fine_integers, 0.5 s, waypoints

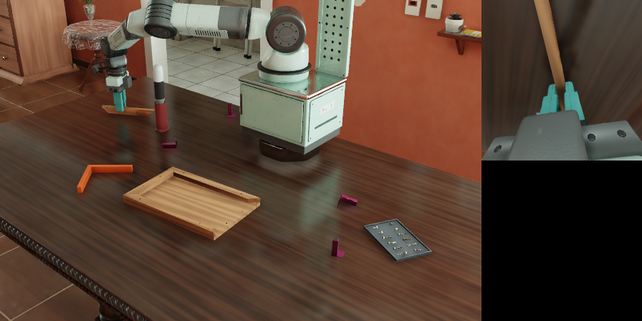R 176 -623 37, 0 0 -100, 88 47 0, 13. Camera 1365 983 815, -67 -58 -46, -65 76 0
17640,-62253,3721,-16111,-26949,18,1322

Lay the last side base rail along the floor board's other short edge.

19535,-59884,6243,-12875,-28957,-1082,865
